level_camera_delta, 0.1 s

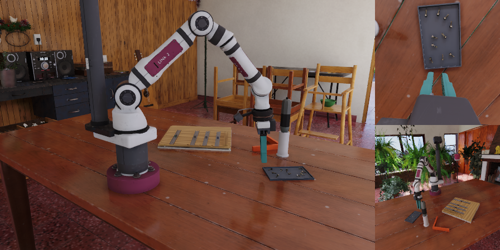R 259 401 969, 9 100 0, -14 1 -99, 16. Camera 457, 0 28 96, 100 1 0

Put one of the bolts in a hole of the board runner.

R516507485499491498500
